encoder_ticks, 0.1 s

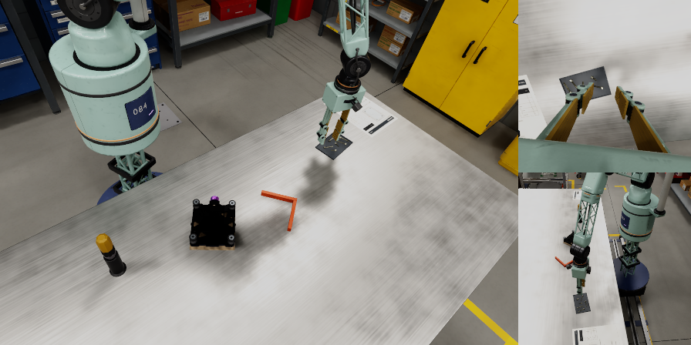R joints -31 60 100 0 19 68, 702 412 88, 0 0 -100, -59 -81 0, 57. Torso joints 303. Base. Camera 876 -629 1011, -26 59 -76, 86 50 9
1690,2733,3188,2050,2266,2822,57,303,0,0,2048

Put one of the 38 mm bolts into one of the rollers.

1690,2732,3191,2052,2263,2712,44,303,0,0,2048
